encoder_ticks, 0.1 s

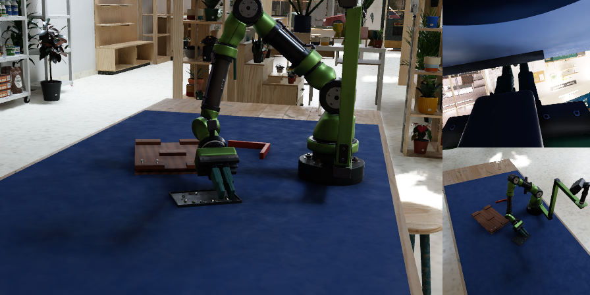R joints -4 44 15 124 48 64 2, 225 267 21, -41 76 -50, -88 -48 0, 12. Camera -34 1545 434, 20 -95 -23, -98 -21 2
2006,2549,2224,3456,2592,2771,2069,12

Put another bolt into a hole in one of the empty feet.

2006,2548,2223,3457,2591,2770,2069,0
